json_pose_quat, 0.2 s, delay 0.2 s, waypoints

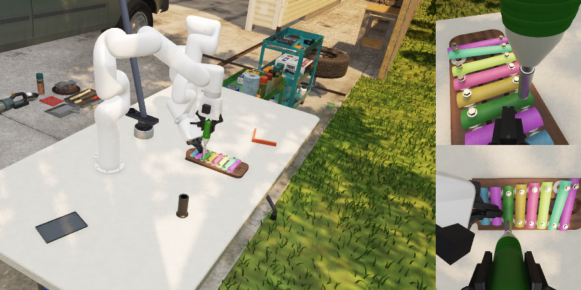R 370 -26 188, 1 -5 -100, 100 4 1, 36. L 331 -3 49, 78 -26 -56, -31 -95 1, 0. Camera 1058 -1475 1010, -35 80 -49, 88 46 12
{"right": {"position": [0.370, -0.026, 0.188], "rotation": [0.020, 0.694, 0.719, -0.012], "gripper": 0.036}, "left": {"position": [0.331, -0.003, 0.049], "rotation": [0.075, 0.874, -0.137, 0.460], "gripper": 0.000}}

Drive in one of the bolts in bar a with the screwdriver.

{"right": {"position": [0.372, -0.029, 0.186], "rotation": [0.019, 0.694, 0.720, -0.012], "gripper": 0.026}, "left": {"position": [0.331, 0.000, 0.044], "rotation": [0.072, 0.876, -0.137, 0.457], "gripper": 0.001}}
